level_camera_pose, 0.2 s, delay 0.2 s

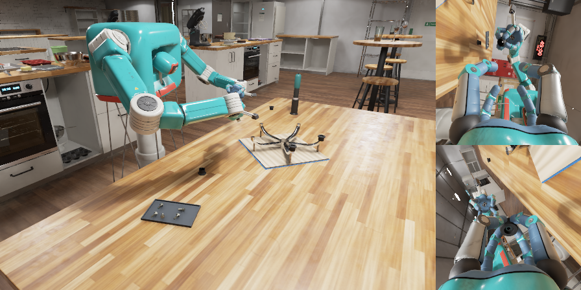R 70 345 1107, 11 40 91, -90 43 -8, 17, tips 0 -12 122, 13 0 123, 0 19 123, -17 0 123. L 69 322 1263, -23 0 -97, 79 -59 -19, 50, tips 0 32 123, 32 0 123, 0 -31 123, -32 0 123. Base. Camera 512, 0 41 91, 100 0 0
R517586527511540591410543492017t500500500i500500500m500500500r500500500 L517581566477500403579441481050t500500500i500500500m500500500r500500500 B500500500

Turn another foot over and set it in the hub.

R524591521502580560415533459002t500510495i487503493m501482490r517503491 L518580566477500403590462479049
